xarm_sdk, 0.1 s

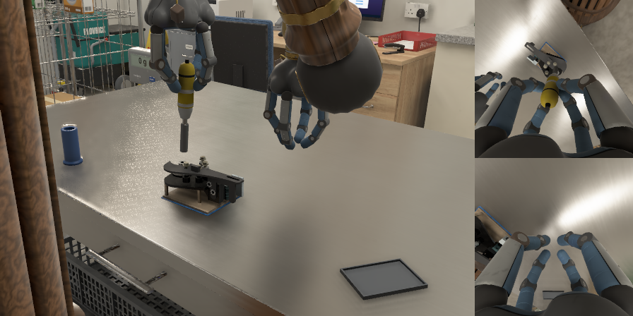R 665 -345 107, -1 0 -100, -34 -94 0, 28, tips 0 -24 179, 23 0 179, 0 23 179, -24 0 179. L 544 -126 253, 1 -3 -100, -85 52 -3, 18, tips 0 20 177, 24 -14 176, -10 -17 174, -12 12 173. Base. Camera -404 -375 488, 92 14 -37, 15 -99 1
right.set_servo_cartesian([664.5, -344.8, 107.5, 179.8, 0.4, -19.6])
right.set_gripper_position(120)
right.move_thumb(0.0, -23.7, 179.2)
right.move_index(23.1, -0.3, 178.8)
right.move_middle(0.1, 23.5, 178.5)
right.move_ring(-23.9, -0.2, 178.6)
left.set_servo_cartesian([544.3, -126.0, 252.8, -178.5, -0.9, -121.4])
left.set_gripper_position(78)
left.move_thumb(0.0, 20.3, 177.1)
left.move_index(24.0, -13.8, 176.5)
left.move_middle(-10.2, -17.3, 174.2)
left.move_ring(-11.9, 12.0, 173.4)
base.move(0.0, 0.0, 0.0)

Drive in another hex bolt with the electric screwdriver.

right.set_servo_cartesian([664.5, -344.9, 107.4, 179.8, 0.4, -19.6])
right.set_gripper_position(119)
right.move_thumb(0.0, -24.0, 178.9)
right.move_index(23.8, -0.2, 178.7)
right.move_middle(0.1, 23.4, 178.7)
right.move_ring(-24.1, -0.1, 178.4)
left.set_servo_cartesian([542.5, -123.3, 245.9, -177.8, -3.4, -121.4])
left.set_gripper_position(15)
left.move_thumb(0.0, 0.6, 165.0)
left.move_index(-8.9, 0.1, 155.5)
left.move_middle(-0.1, 7.4, 158.7)
left.move_ring(10.4, 0.0, 157.7)
